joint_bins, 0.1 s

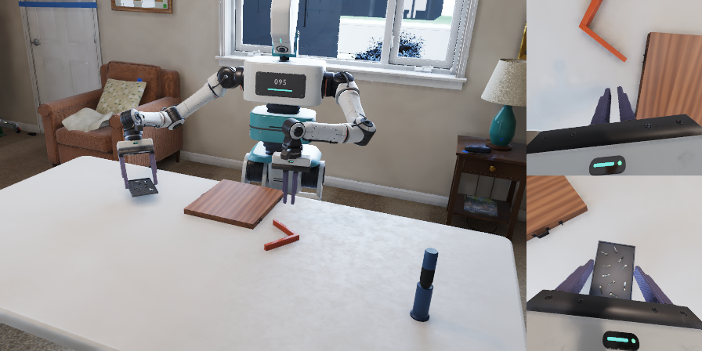R joints 12 51 8 87 -109 82 -43, 506 -453 57, 42 32 -85, 60 -80 0, 96. L joints 67 21 -66 80 -114 100 53, 523 114 70, 0 -1 -100, 2 -100 1, 16. Torso joints 328. Base. Camera 2025 326 767, -91 -19 -37, -21 98 3

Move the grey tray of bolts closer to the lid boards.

129 124 125 135 126 134 128 164 128 128 128 128 128 128 128 32 127 128 128 128
